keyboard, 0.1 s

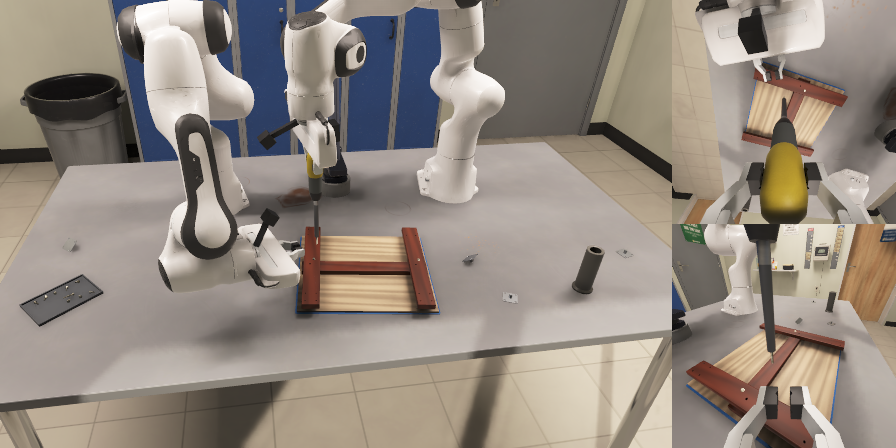R -73 676 925, 88 10 47, 47 0 -88, 10. L -35 483 963, 4 100 1, -33 0 94, 34. Camera 1576, 1 55 84, 100 -2 0

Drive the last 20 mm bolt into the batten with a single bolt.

R> a21 f3 s1 k2 j2 L> a5 f15 w11 x34
